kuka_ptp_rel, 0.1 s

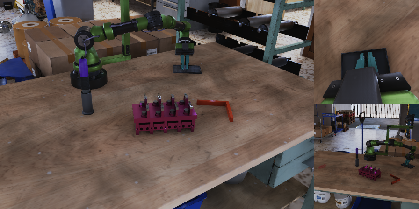R joints -62 75 59 66 -130 133 103, 125 473 23, 55 -35 -76, -54 -84 0, 12. Camera 1270 -463 631, -72 49 -49, 55 84 2

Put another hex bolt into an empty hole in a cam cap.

GRIP(0.0)
